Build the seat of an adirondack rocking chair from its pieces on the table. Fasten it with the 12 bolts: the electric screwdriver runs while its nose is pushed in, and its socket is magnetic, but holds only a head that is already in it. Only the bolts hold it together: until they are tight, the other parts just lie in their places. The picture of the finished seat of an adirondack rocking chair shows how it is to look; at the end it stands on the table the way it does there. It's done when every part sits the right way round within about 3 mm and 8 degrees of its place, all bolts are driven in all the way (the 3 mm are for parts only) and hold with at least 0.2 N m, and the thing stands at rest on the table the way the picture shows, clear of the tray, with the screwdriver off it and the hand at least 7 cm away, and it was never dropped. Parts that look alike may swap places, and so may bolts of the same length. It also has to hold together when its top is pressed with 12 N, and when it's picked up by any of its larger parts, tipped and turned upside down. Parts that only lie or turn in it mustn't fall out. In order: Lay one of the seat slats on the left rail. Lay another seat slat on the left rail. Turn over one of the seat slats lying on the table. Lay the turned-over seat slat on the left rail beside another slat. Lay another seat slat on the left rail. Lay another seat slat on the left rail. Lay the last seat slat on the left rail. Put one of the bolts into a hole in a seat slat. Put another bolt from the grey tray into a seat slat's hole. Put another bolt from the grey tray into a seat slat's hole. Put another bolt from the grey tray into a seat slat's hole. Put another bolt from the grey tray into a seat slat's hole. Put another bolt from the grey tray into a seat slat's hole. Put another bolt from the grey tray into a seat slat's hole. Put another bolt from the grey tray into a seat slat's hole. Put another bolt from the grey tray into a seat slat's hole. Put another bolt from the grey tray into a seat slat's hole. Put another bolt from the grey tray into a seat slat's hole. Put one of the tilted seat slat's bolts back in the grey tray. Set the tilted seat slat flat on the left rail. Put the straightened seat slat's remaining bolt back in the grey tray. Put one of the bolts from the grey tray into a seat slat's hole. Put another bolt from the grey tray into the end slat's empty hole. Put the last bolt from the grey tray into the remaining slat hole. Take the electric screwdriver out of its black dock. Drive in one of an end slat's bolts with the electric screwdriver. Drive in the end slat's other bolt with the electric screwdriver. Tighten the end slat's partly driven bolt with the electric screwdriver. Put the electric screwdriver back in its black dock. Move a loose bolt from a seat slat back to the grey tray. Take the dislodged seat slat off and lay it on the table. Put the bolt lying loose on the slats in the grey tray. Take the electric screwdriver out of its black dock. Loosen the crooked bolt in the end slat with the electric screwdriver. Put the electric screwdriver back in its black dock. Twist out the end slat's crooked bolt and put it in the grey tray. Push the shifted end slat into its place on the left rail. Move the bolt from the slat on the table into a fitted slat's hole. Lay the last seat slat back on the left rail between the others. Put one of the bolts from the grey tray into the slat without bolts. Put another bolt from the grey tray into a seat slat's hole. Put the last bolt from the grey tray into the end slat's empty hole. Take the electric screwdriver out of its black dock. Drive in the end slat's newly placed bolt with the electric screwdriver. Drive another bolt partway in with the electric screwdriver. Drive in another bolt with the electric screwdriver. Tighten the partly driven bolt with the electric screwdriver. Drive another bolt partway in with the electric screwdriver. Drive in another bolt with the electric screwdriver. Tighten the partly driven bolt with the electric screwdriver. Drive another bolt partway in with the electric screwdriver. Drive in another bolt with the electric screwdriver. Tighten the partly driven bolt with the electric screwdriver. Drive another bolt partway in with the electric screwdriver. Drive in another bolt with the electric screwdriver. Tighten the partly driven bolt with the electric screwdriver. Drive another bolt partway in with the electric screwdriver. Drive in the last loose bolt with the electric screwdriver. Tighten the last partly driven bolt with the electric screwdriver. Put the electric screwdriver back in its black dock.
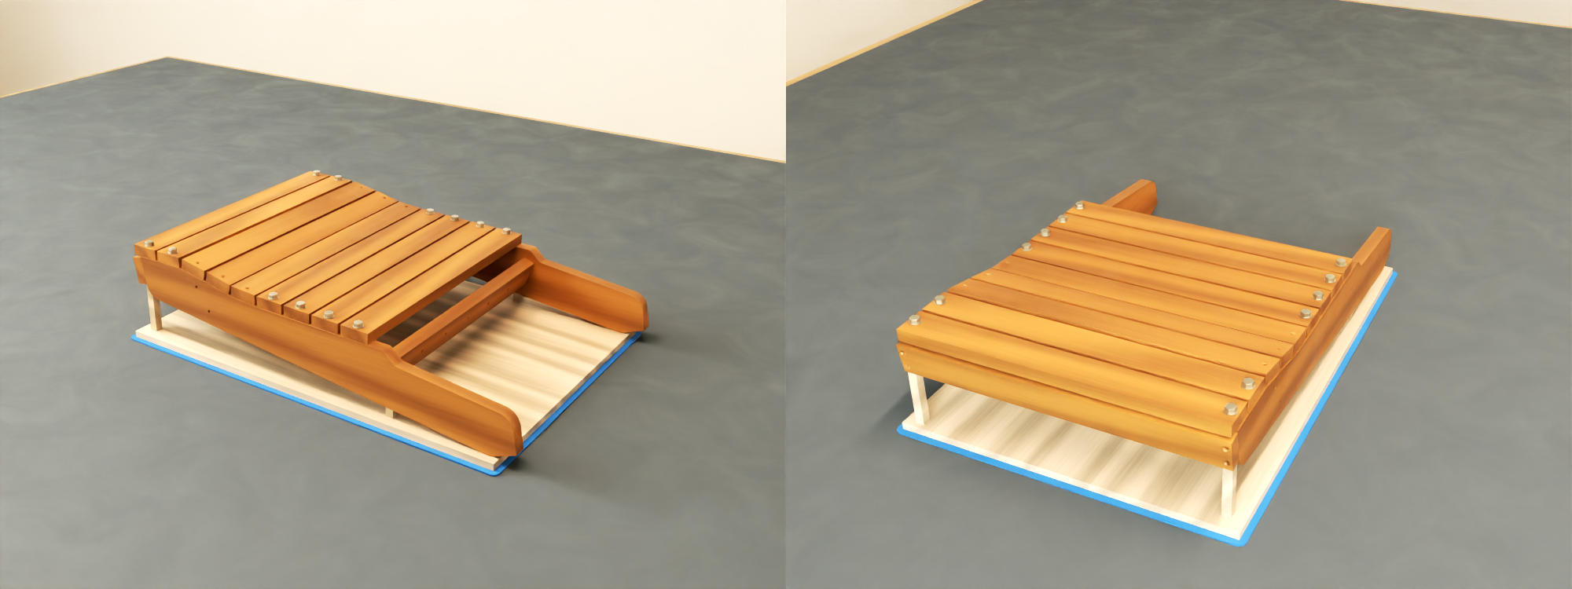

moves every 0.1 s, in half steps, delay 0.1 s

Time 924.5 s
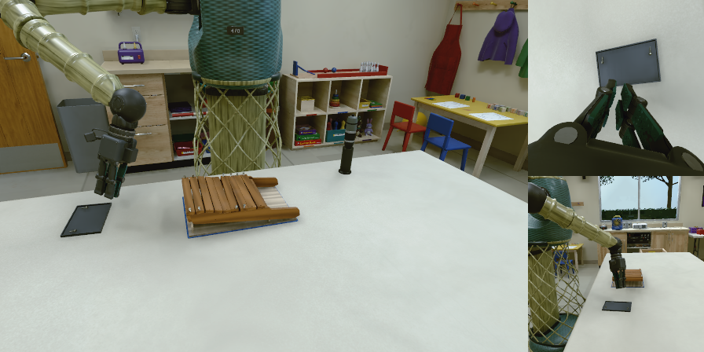C526 R394604442468592477514528595012e323491509

R422510439537474522500
R430524444531478518500e532504472
R439536450523484513500
R462544472512490507500
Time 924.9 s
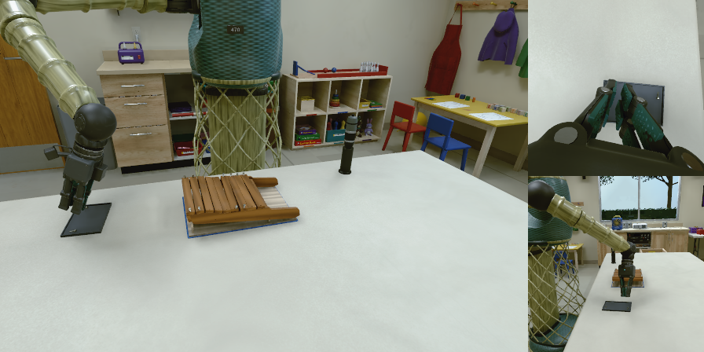C526 R378608429458590494494504600012e329489502

R485540489
R498522498
R502506502
hold
